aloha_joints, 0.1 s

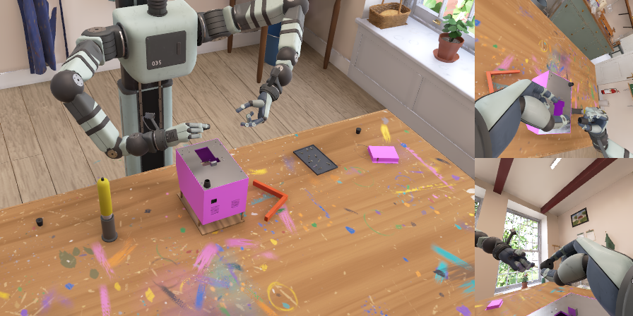R joints 100 36 31 98 -70 -6 -40, 510 -35 284, -3 98 -18, 70 14 70, 6, tips 13 27 104, 13 54 105, 6 37 56, -8 35 50. L joints 131 50 36 111 -3 -16 44, 525 84 301, -5 -100 -7, -73 -1 68, 18, tips 13 -18 105, 13 -60 105, 5 -36 62, -9 -34 55. Torso joints 708. Base. Camera 1664 -603 1218, -67 40 -63, 47 88 7
[2.278, 0.866, 0.622, 1.931, -0.058, -0.280, 0.777, 0.23, 0.013, -0.018, 0.105, 0.013, -0.060, 0.105, 0.005, -0.036, 0.062, -0.009, -0.034, 0.055, 1.746, 0.633, 0.539, 1.712, -1.219, -0.111, -0.701, 0.07, 0.013, 0.027, 0.104, 0.013, 0.054, 0.105, 0.006, 0.037, 0.056, -0.008, 0.035, 0.050, 0.708, 0.000, 0.000, 0.000]

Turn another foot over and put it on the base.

[2.225, 0.850, 0.660, 1.969, -0.091, -0.188, 0.834, 0.22, 0.013, -0.018, 0.105, 0.013, -0.060, 0.105, 0.005, -0.036, 0.062, -0.009, -0.034, 0.055, 1.589, 0.585, 0.722, 1.641, -1.243, -0.073, -0.706, 0.00, 0.013, 0.033, 0.103, 0.014, 0.047, 0.104, 0.006, 0.037, 0.057, -0.008, 0.034, 0.050, 0.705, 0.000, 0.000, 0.000]
